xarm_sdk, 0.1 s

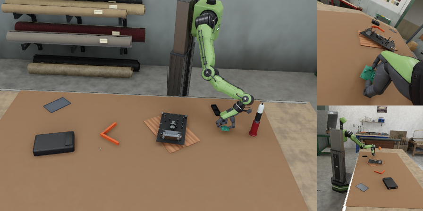R 389 -570 783, 7 -18 -98, -92 -40 1, 25, tips 16 19 107, 17 74 107, 6 45 63, -10 43 55. Base. Camera 535 -1981 1953, -31 74 -60, 91 42 4
arm.set_servo_cartesian([389.4, -570.1, 782.6, 179.4, -11.3, -66.6])
arm.set_gripper_position(222)
arm.move_thumb(16.3, 19.3, 106.6)
arm.move_index(16.6, 73.9, 107.2)
arm.move_middle(6.3, 44.8, 62.7)
arm.move_ring(-10.3, 43.2, 55.4)
base.move(0.0, 0.0, 0.0)

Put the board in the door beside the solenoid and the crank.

arm.set_servo_cartesian([387.8, -570.1, 798.4, 178.3, -11.4, -66.4])
arm.set_gripper_position(92)
arm.move_thumb(17.3, 25.3, 104.6)
arm.move_index(17.6, 66.0, 105.3)
arm.move_middle(6.3, 44.6, 62.4)
arm.move_ring(-10.3, 42.7, 55.8)
